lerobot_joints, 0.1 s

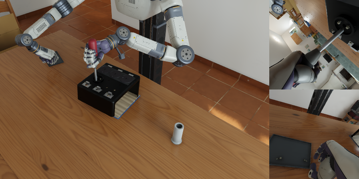R joints 61 21 -62 39 80 -107 -126, 561 -261 787, -4 -18 -98, -81 58 -7, 4, tips 17 33 107, 18 60 108, 7 43 74, -10 40 66, -21 39 60. L joints 24 40 -35 124 -8 -54 -44, 610 221 1032, 86 50 -6, -48 85 19, 0, tips 36 -62 104, 20 -34 73, 5 -35 73, -9 -28 70, -21 -27 69. Torso joints 704. Base. Camera 1078 919 1611, -55 -50 -66, -67 74 0
{"right_j1.pos": 60.6, "right_j2.pos": 21.5, "right_j3.pos": -61.7, "right_j4.pos": 39.4, "right_j5.pos": 80.1, "right_j6.pos": -106.9, "right_j7.pos": -125.8, "right_grip.pos": 4, "right_thumb_x.pos": 17.0, "right_thumb_y.pos": 33.1, "right_thumb_z.pos": 106.9, "right_index_x.pos": 18.0, "right_index_y.pos": 60.3, "right_index_z.pos": 108.0, "right_middle_x.pos": 6.5, "right_middle_y.pos": 43.4, "right_middle_z.pos": 74.2, "right_ring_x.pos": -9.9, "right_ring_y.pos": 40.3, "right_ring_z.pos": 66.1, "right_little_x.pos": -21.2, "right_little_y.pos": 39.0, "right_little_z.pos": 59.9, "left_j1.pos": 23.9, "left_j2.pos": 40.1, "left_j3.pos": -34.6, "left_j4.pos": 123.6, "left_j5.pos": -7.7, "left_j6.pos": -54.3, "left_j7.pos": -43.8, "left_grip.pos": 0, "left_thumb_x.pos": 36.3, "left_thumb_y.pos": -61.8, "left_thumb_z.pos": 103.6, "left_index_x.pos": 19.6, "left_index_y.pos": -34.4, "left_index_z.pos": 72.9, "left_middle_x.pos": 5.5, "left_middle_y.pos": -34.7, "left_middle_z.pos": 73.5, "left_ring_x.pos": -8.7, "left_ring_y.pos": -28.3, "left_ring_z.pos": 69.7, "left_little_x.pos": -20.6, "left_little_y.pos": -27.4, "left_little_z.pos": 68.9, "t1.pos": 704.1, "forward.pos": 0.0, "left.pos": 0.0, "turn_left.pos": 0.0}

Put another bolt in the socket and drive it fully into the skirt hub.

{"right_j1.pos": 60.6, "right_j2.pos": 21.4, "right_j3.pos": -61.7, "right_j4.pos": 39.2, "right_j5.pos": 80.1, "right_j6.pos": -106.9, "right_j7.pos": -125.9, "right_grip.pos": 4, "right_thumb_x.pos": 17.0, "right_thumb_y.pos": 33.2, "right_thumb_z.pos": 106.9, "right_index_x.pos": 17.7, "right_index_y.pos": 60.2, "right_index_z.pos": 107.9, "right_middle_x.pos": 6.5, "right_middle_y.pos": 43.5, "right_middle_z.pos": 74.4, "right_ring_x.pos": -9.9, "right_ring_y.pos": 39.7, "right_ring_z.pos": 65.8, "right_little_x.pos": -21.1, "right_little_y.pos": 39.0, "right_little_z.pos": 60.0, "left_j1.pos": 23.5, "left_j2.pos": 40.1, "left_j3.pos": -34.8, "left_j4.pos": 123.4, "left_j5.pos": -8.0, "left_j6.pos": -53.9, "left_j7.pos": -43.7, "left_grip.pos": 0, "left_thumb_x.pos": 33.5, "left_thumb_y.pos": -73.1, "left_thumb_z.pos": 97.3, "left_index_x.pos": 20.6, "left_index_y.pos": -43.2, "left_index_z.pos": 56.0, "left_middle_x.pos": 6.2, "left_middle_y.pos": -42.7, "left_middle_z.pos": 50.6, "left_ring_x.pos": -10.1, "left_ring_y.pos": -41.9, "left_ring_z.pos": 48.2, "left_little_x.pos": -22.5, "left_little_y.pos": -40.7, "left_little_z.pos": 48.2, "t1.pos": 703.8, "forward.pos": 0.0, "left.pos": 0.2, "turn_left.pos": 0.0}
